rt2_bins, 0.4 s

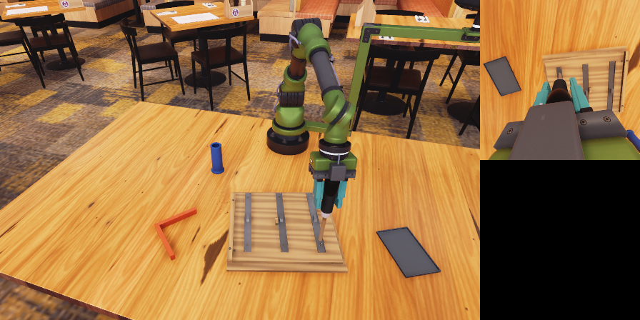R 487 184 183, 23 6 -97, 36 -93 3, 39. Camera 1059 164 720, -75 -26 -60, -31 95 -2

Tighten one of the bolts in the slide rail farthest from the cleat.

0 127 131 127 128 128 127 176
